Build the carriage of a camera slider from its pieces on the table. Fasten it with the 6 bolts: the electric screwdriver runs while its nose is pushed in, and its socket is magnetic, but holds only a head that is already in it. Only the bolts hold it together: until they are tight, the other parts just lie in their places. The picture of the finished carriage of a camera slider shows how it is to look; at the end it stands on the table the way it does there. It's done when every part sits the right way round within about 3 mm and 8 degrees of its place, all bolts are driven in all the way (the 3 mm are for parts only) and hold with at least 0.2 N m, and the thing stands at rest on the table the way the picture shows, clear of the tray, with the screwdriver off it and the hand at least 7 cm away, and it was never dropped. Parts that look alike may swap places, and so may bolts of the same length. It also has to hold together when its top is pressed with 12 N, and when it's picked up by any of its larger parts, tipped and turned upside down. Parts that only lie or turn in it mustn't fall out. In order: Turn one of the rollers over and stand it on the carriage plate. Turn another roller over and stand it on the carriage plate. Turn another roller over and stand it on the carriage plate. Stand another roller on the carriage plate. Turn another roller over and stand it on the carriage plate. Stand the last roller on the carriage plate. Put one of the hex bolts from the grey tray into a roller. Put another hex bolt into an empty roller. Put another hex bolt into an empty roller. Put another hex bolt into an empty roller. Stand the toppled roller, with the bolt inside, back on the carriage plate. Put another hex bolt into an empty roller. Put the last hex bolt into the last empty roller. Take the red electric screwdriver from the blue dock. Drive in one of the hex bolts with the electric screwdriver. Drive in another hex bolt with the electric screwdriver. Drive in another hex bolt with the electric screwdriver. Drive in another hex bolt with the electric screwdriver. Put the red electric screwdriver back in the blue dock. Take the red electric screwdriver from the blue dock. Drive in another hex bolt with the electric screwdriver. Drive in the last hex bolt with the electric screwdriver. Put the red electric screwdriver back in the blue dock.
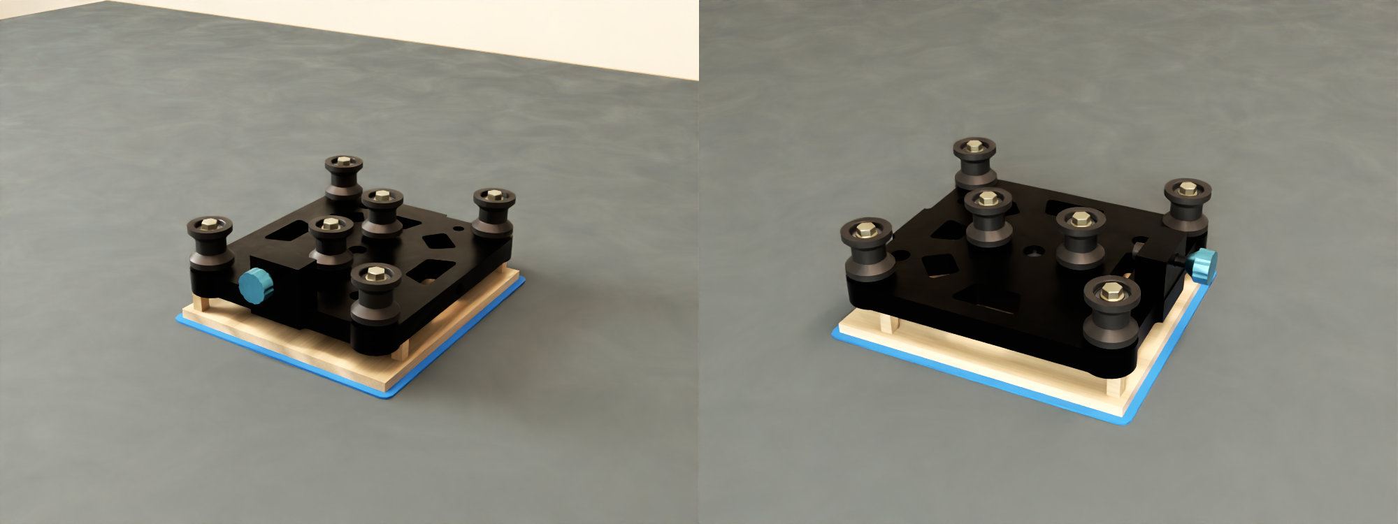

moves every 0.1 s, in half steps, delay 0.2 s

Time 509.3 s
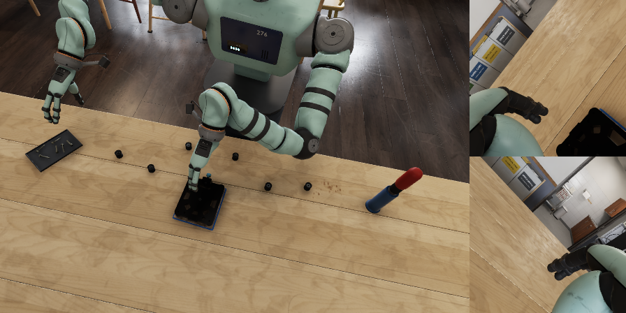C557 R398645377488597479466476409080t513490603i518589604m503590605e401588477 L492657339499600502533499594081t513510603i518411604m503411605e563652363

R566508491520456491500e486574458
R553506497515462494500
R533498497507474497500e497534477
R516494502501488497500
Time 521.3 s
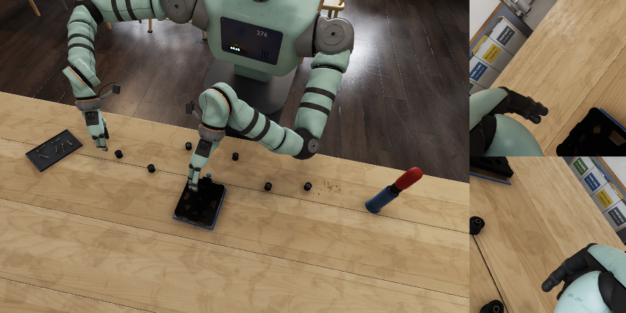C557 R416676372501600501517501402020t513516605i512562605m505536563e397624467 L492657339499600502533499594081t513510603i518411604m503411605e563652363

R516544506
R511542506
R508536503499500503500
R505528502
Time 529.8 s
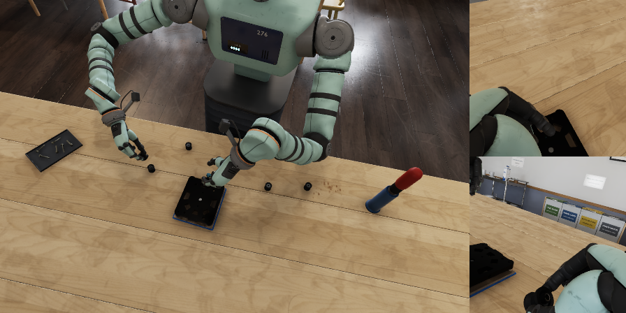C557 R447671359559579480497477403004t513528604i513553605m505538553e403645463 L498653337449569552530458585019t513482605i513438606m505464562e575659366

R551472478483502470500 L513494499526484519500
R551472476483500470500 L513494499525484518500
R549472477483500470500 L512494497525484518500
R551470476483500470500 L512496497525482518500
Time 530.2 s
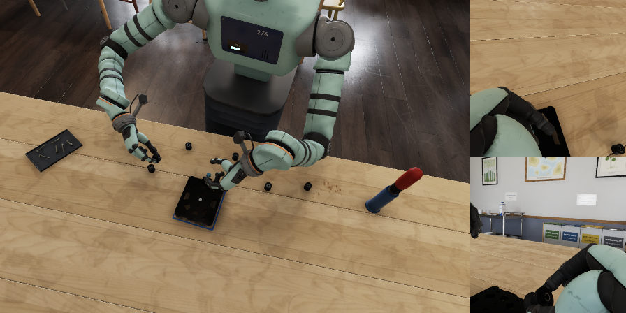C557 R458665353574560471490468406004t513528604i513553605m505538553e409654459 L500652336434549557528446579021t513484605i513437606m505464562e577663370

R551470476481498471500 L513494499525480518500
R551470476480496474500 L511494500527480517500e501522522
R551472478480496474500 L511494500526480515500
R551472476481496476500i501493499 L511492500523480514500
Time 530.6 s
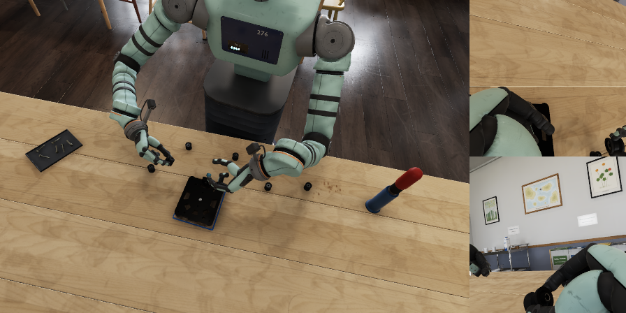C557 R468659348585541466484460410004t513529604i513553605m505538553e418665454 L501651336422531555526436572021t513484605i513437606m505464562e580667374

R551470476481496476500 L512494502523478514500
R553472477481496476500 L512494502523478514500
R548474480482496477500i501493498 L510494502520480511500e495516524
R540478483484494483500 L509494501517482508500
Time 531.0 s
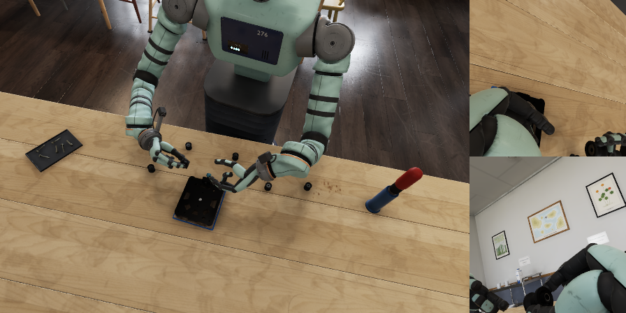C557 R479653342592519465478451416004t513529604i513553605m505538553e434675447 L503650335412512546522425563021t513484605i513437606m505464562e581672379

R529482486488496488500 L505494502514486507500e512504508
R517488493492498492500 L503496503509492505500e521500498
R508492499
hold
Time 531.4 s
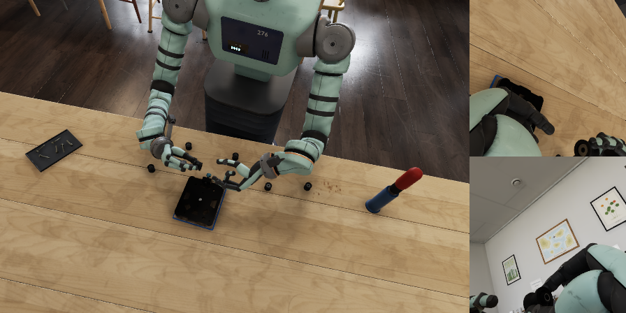C557 R488648338595502467474445421004t513528604i513553605m505538553e449680441 L504649335406500534520419555021t513484605i513437606m505464562e582674383

R501496502 L499498503500500500500
hold
hold
L501496502
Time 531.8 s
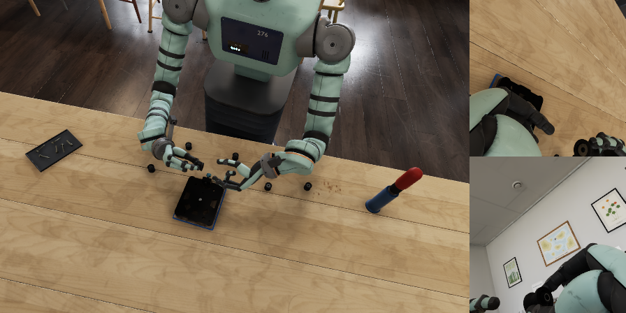C557 R489647338595500468473444422004t513528604i513553605m505538553e451681440 L505649335406499533520418554021t513484605i513437606m505464562e583675382

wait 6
L497496503500498500500
L493496503
L486496504500496500500
Rt501507498 L478494505500494500500
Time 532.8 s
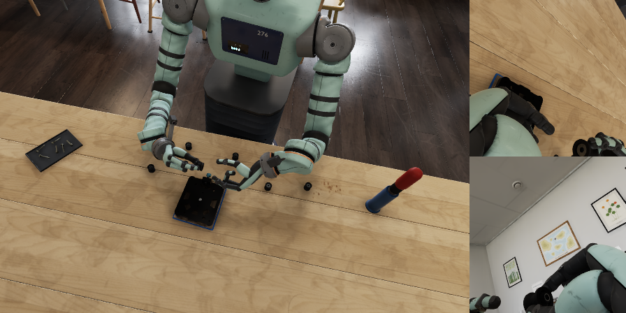C557 R489647338595500468474444422004t513528604i513553605m505538553e451681440 L504649335405499532519418554021t513484605i513437606m505464562e583675382

L473494507500492500500e486498502
L473494507501494502500e494496496
L475494508
L477498508500498500500e495496493
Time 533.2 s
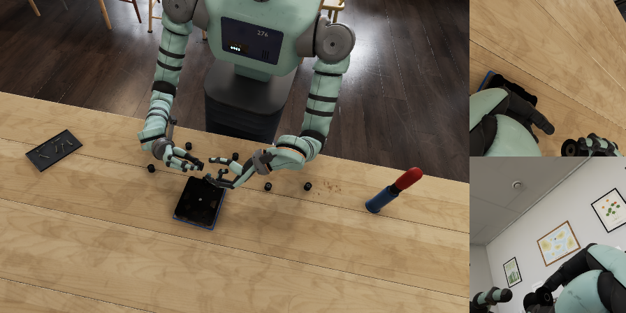C557 R489647338595500468474444422004t513528604i513553605m505538553e451680440 L500648336404499528517418554021t513484605i513437606m505464562e581675383

L483498505
L489498505
L493496505
hold
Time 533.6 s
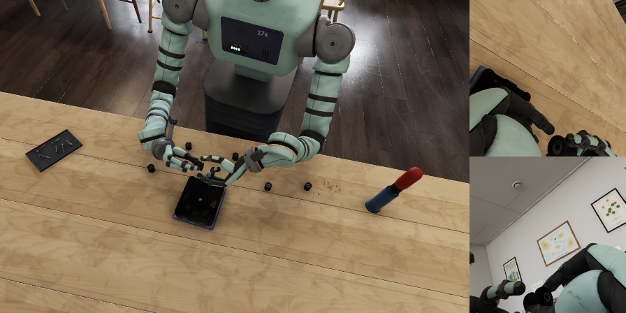C557 R489647338595500468474444422004t513528604i513553605m505538553e451680440 L495648337404498527517418554021t513484605i513437606m505464562e580674382

L499496503
Lt500496500i499504500
Lt500493500i499506500
Li500507500
Lt500494500i500507500
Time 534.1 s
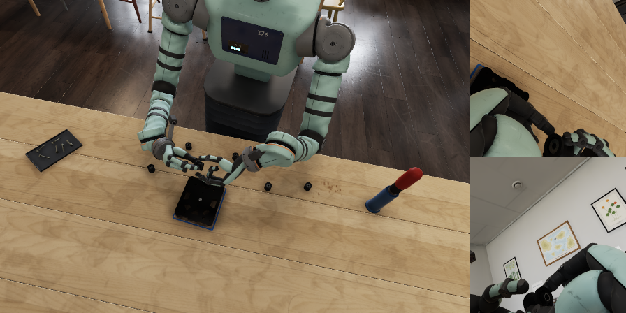C557 R489647338595500468474444422004t513528604i513553605m505538553e451680440 L493648337404498527517418554018t513482605i513439606m505464562e579674382

Lt500495500i501507500
Lt500496500i501507500
Lt500500499i501507500
Lt500497499i500504499
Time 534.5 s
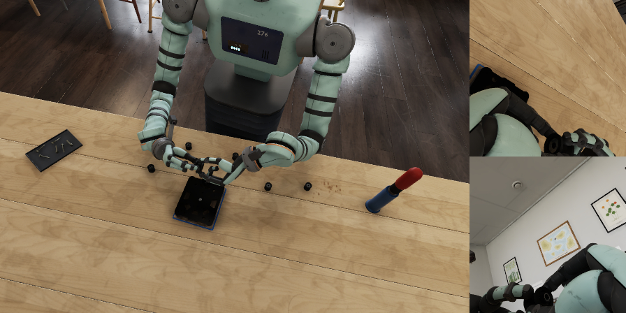C557 R489647338595500468474444422004t513528604i513553605m505538553e451680440 L493648337404498527517418554008t513476605i513447606m505464562e579674382

Lt501492498i501507497m500500499
Lt501489497i501509496m500500497
hold
Lm500500497
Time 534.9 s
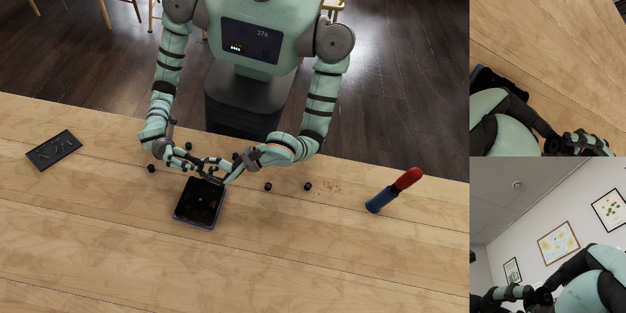C557 R489647338595500468474444422004t514528604i513553605m505538553e451680440 L493648337404498527517418554006t513475604i513450606m505463562e579674382

Ri501493498 Lt500492498m500500497
hold
Lm500500497
hold
Rt500504499i500495499 Lm500500498
Rt500501500i500499500 Lm500500498
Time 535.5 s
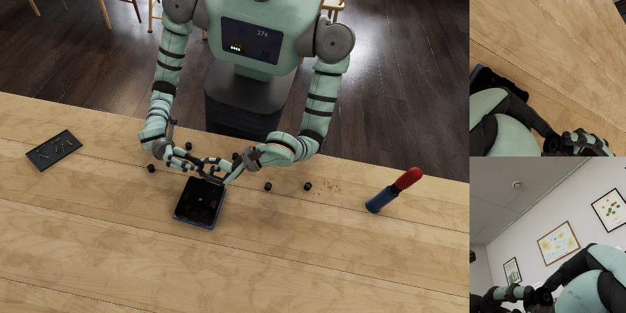C557 R489647338595500468474444422004t514528604i513553605m505538553e451680440 L493648337404498527517418554005t513475604i513450605m505463556e579674382

Rt500499500i500501500 Lt501491498m500500498
Rt500499500i500501500 Lm500499498
Rt500498500i500502500
Rt500497500i500502500
Rt500492500i500507500m500499502
Rt500491500i500507500m500500505 Lt501492498
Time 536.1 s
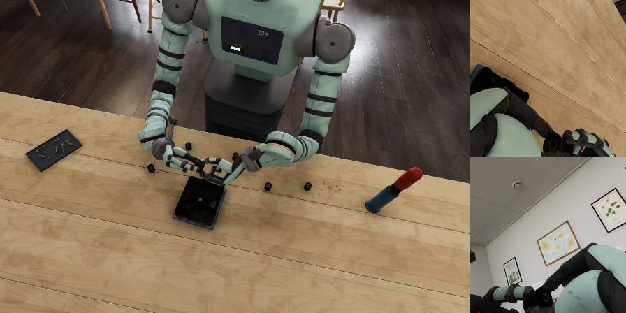C557 R489647338595500468474444422007t513526605i513555605m505538553e451680440 L493648337404498527517418554005t513474604i513450605m505462553e579674382

Ri500505500m500500505
Rm500500505
Rm500500504
Rm500499504
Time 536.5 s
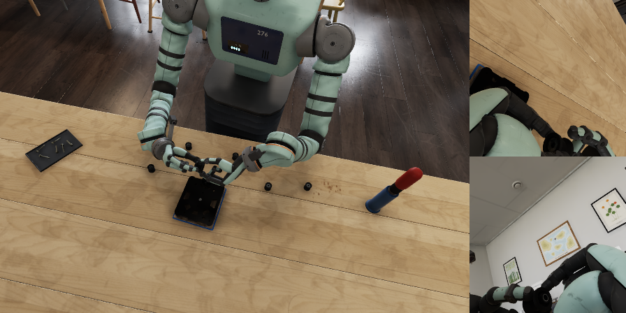C557 R489647338595500468473444422018t513519605i513562606m505537556e451680440 L493648337404498527517418554006t513474604i513450605m505462553e579674382

hold
Rm500500501
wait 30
R499498503 L503498501
R497496503 L504498500
R490496507 L513496499
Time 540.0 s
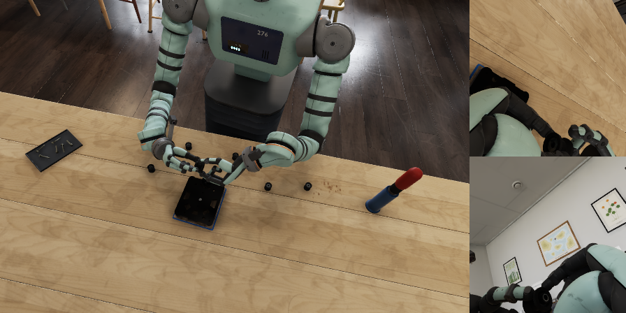C557 R489647338595500468474444422020t513517605i513563606m505537562e451680440 L493648337404498527517418554006t513474604i513450605m505462553e579674382

R480496509 L521496498
R471498513501502502500 L525498493497504499500
R463500516503504503500 L527502491494508496500
R462504518508506508500 L518506492490514496500
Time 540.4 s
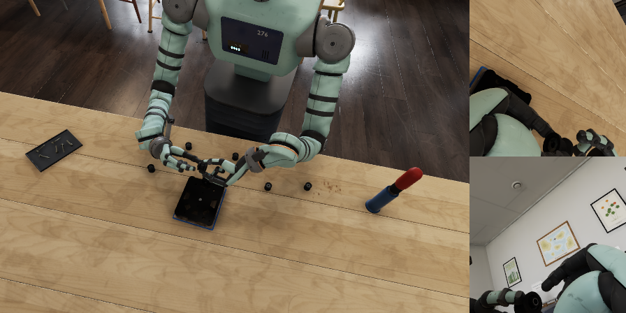C557 R487647338595501468474444422020t513517605i513563606m505537562e450680441 L496648337404498527517418555006t513474604i513450605m505462553e581674382

R465508519513510514500 L508508492486522493500
R469510520519514518500 L499510494480526489500
R472514521522516521500 L496512495477526488500
R474514520521516524500e401440527 L491514495477528488500e486482478
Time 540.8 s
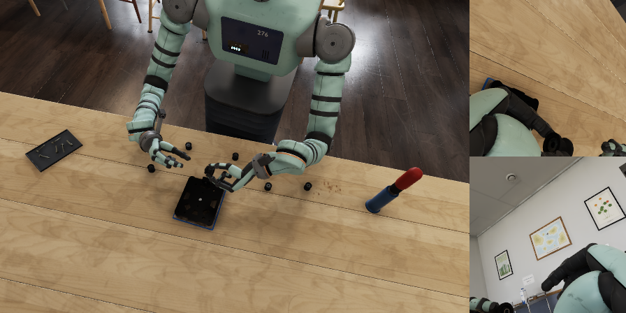C557 R479649342593509463473447420020t513517605i513563606m505537562e441679447 L500650335407504537520421558005t513474604i513450605m505462553e584672378

R476512521521516524500e431452523 L491512495477528488500
R478512520522516525500 L493512494477526488500
R477514518522516525500 L494512496477524486500
R477514517524514527500 L494512496475524487500
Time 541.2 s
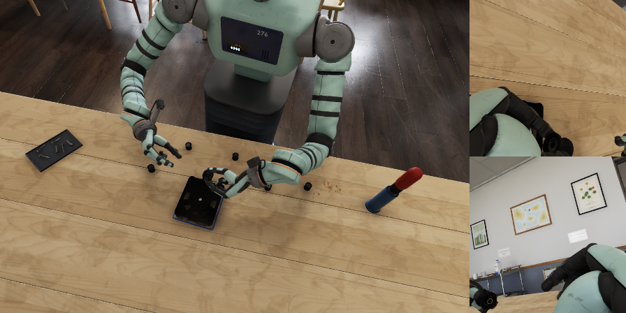C557 R472654346584531455471456415020t513517605i513563606m505537562e422668454 L499654333418520554527430566005t513474604i513450605m505462553e583667373

R475514517524514527500 L493512494475524487500
R475514517523514527500 L492512497474524485500
R475514517523512527500 L493512499474522485500
R477514517524510527500 L493512499474522485500
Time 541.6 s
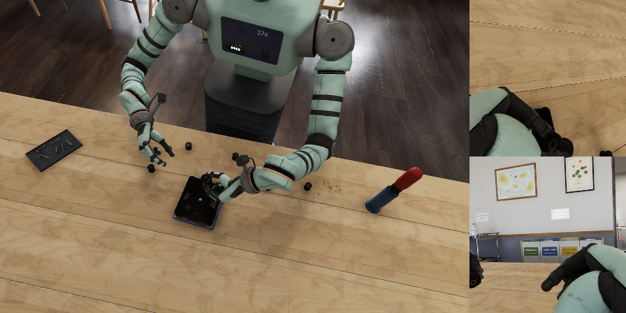C557 R466658349571554454469465412020t513517605i513563606m505537562e423670457 L497658332432538563534440573005t513474604i513450605m505462553e580663369

R478516516525510528500 L493512499475520487500
R478516516525508528500 L493512499475520487500e478490494
R477516517525508528500 L492512497472520486500
R477514517523506529500 L493512499472518486500
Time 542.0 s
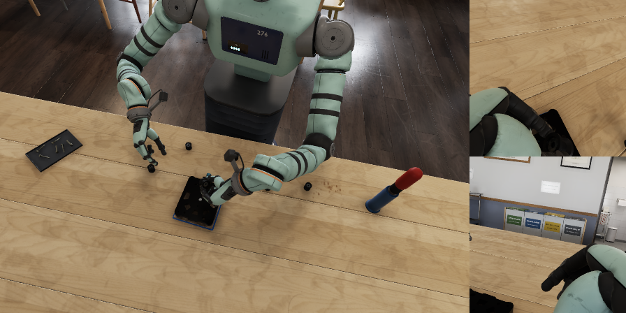C557 R460663353554574460467475409020t513517605i513563606m505537562e419666456 L496662331448557564540451577005t513474604i513450605m505462553e577659366

R478514514523506529500 L494512501472518486500
R478514514525506528500 L493512499472518486500
R478516516525504528500 L493514499470516487500
R478518516525504528500 L494514501470514487500
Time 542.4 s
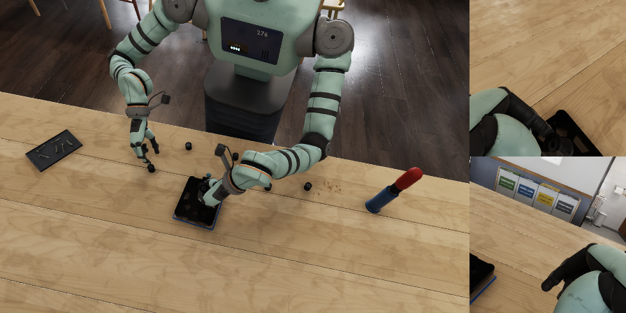C557 R454667357534590473467484407020t513517605i513563606m505537562e414660452 L494665330464574557547462580005t513474604i513450605m505462553e574658365

R480518515525504528500 L494512501470514487500
R481514512522502525500 L494512501470514487500
R485510511518500521500 L494514501470512487500
R489506509513500516500 L494514502470512487500
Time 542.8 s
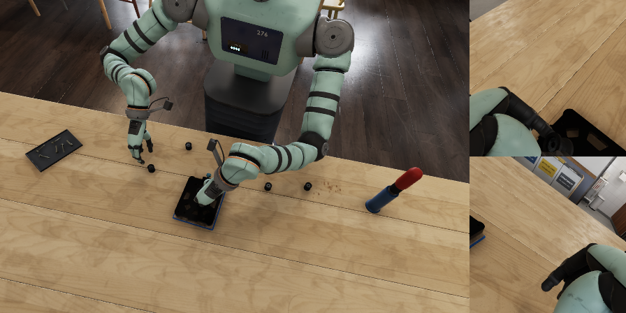C557 R448672360513599490466495406020t513517605i513563606m505537562e411655446 L493669329478588542554475581005t513474604i513450605m505462553e572657365

R494502507508500509500 L494514502471512488500
R499500503504500505500 L494514501469510489500
L494514501471508488500
L494516502476508491500
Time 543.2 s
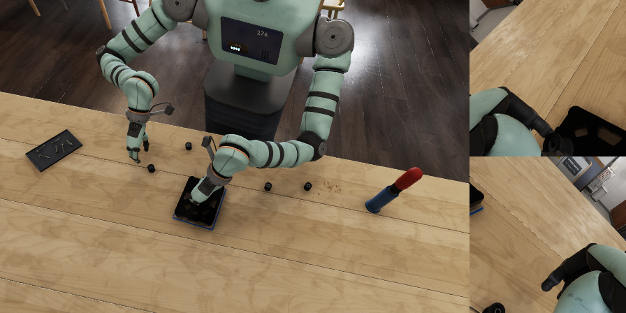C557 R444674362501600500466500406020t513517605i513563606m505537562e411652443 L491673328491597523559487579005t513474604i513450605m505462553e571658365

L497518503481506495500
L499520503488502497500
L501518502495500498500
L501514502497500499500
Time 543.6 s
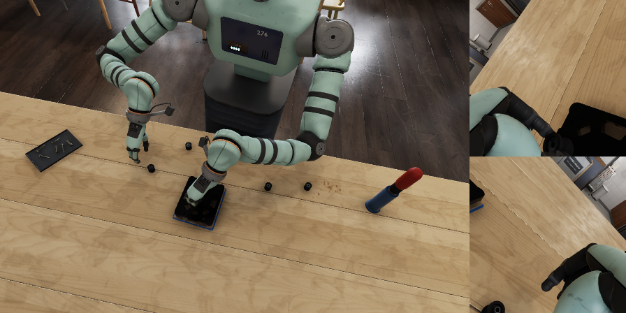C557 R444675362500600501466501406020t513517605i513563606m505537562e411652443 L490678327498600504563498577005t513474604i513450605m505462553e571659367

L503506501
L503500501
hold
hold
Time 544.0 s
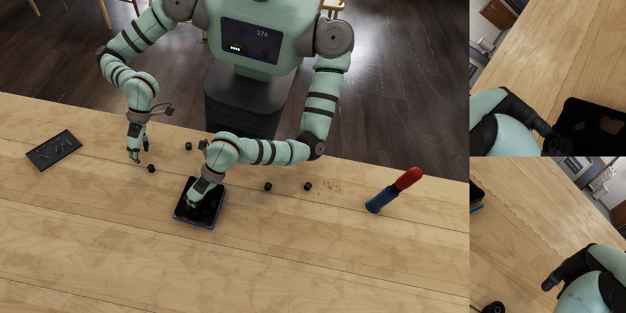C557 R444675362500600500466501406020t513517605i513563606m505537562e411652443 L490681327499600501563499577005t513474604i513450605m505462553e572661368

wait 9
L503500501
L503502501
L502506499
L500510500
L500510500
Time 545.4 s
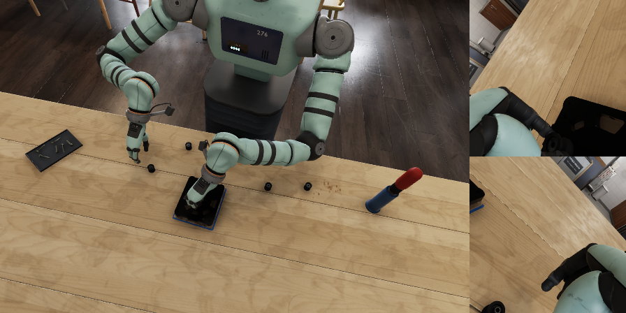C557 R444675362501600500466501406020t513517605i513563606m505537562e411652443 L490682327499600502563499577005t513474604i513450605m505462553e572661368

L502508499
L503504501
L503500501t501491498
Li501508498
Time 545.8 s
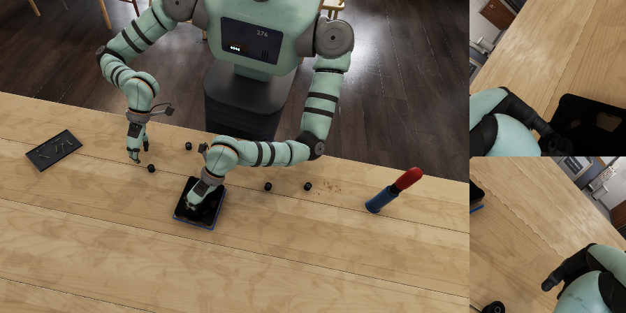C557 R444675362501600500466501406020t513517605i513563606m505537562e411652443 L489685327499600502563499577005t513474604i513450605m505462553e572661368

hold
L501498502
hold
hold
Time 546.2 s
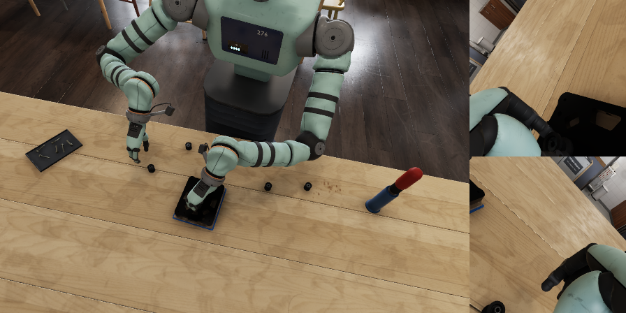C557 R444675362500600500466501406020t513517605i513563606m505537562e411652443 L489685327499600502563499577005t513474604i513450606m505462553e572661368

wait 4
Lt500494498i501506498
Lt500498499i500502499
Lt500501500i500499500
L503498501t500501500i500499500
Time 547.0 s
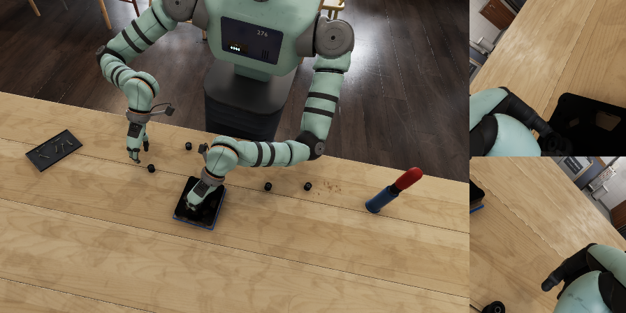C557 R444675362501600500466501406020t513517605i513563606m505537562e411652443 L489685327499600502563499577005t513474604i513450606m505462553e572661368

Lt500502500i500498500
Lt500502500i499497500
Lt500505500i499492500m500500501
Lt500505500i500492500m500499503
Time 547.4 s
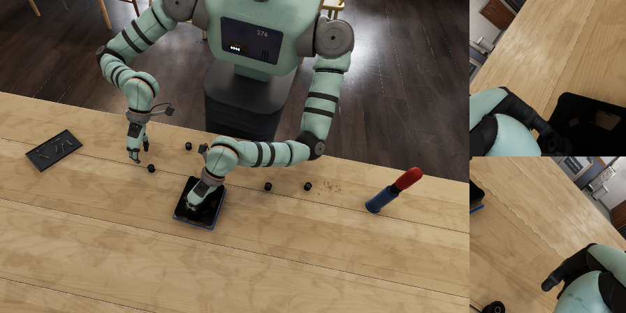C557 R444675362501600500466501406020t513517605i513563606m505537562e411652443 L489685327499600502563499577008t513476604i513448606m505462553e572661368

Li500495500m500501505
Lm500503505
Lt500496500i500504500m500501507
L503494501t500495500i500506500m500500505
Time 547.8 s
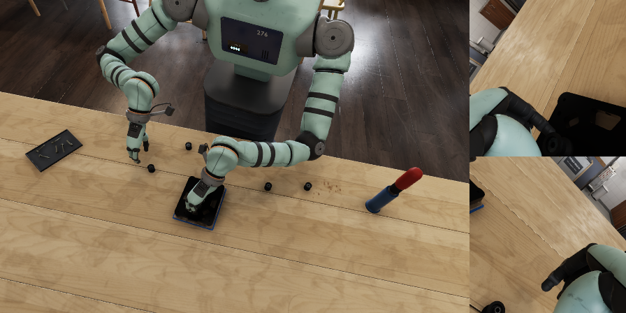C557 R444675362501600500466501406020t513517605i513563606m505537562e411652443 L489685327499600502563499577016t512480604i513441606m505462555e572661368

L503490501t500501500i500499500m500500502
L501480502m500500501
L501472502
L503462501
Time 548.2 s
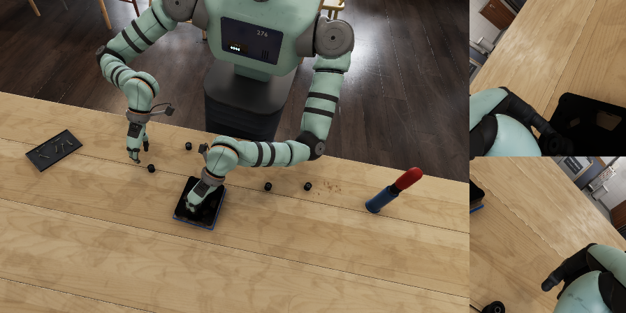C557 R444675362501600500466501406020t513517605i513563606m505537562e411652443 L489684327499600502563499577011t512478604i513444606m505464562e572661368

L503456501
L501458502
L502466504
L502478504
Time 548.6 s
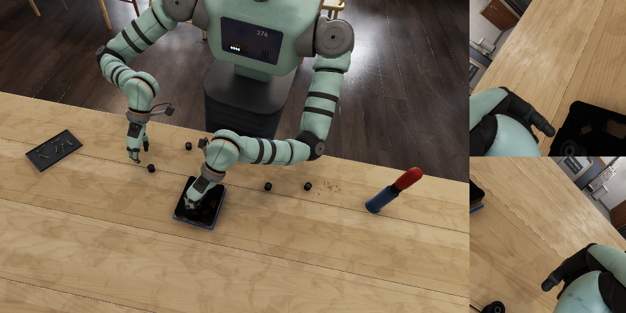C557 R444675362501600500466501406020t513517605i513563606m505537562e411652443 L489678327499600502563499577016t512481604i513440606m505464562e571659367

L503488501
L503494501
hold
L501496502
